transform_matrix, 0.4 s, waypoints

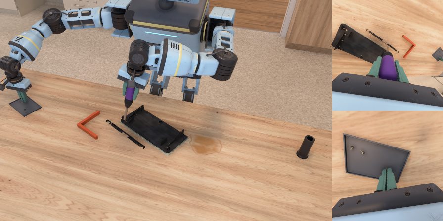R 443 -657 15, -2 1 -100, 7 -100 -1, 2. L 505 -25 244, -4 -25 -97, 0 -97 25, 34. Base. Camera 1341 382 942, -73 -22 -65, -30 95 1
right matrix: 0.997 0.073 -0.022 0.443 0.073 -0.997 0.006 -0.657 -0.022 -0.008 -1.000 0.015; gripper: 0.002
left matrix: 0.999 0.004 -0.040 0.505 -0.006 -0.967 -0.253 -0.025 -0.040 0.253 -0.967 0.244; gripper: 0.034
base: 0.000 0.000 0.000

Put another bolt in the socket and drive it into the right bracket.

right matrix: 0.996 0.086 -0.024 0.442 0.086 -0.996 0.010 -0.654 -0.023 -0.013 -1.000 0.020; gripper: 0.000
left gripper: 0.025
